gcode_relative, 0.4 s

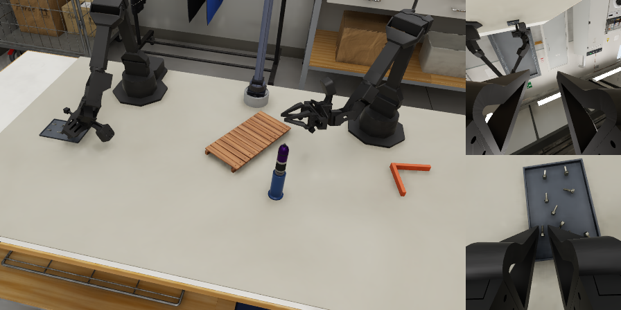R 397 -584 21, -5 -59 -80, -100 9 0, 12. L 333 133 196, 34 -94 1, 91 33 26, 36. Camera 1261 138 887, -72 -12 -69, -21 98 4

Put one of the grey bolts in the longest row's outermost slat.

T1 G91 G1 X-0.4 Y0.0 Z-4.3 A-0.1 B0.3 C0.0 S11.5
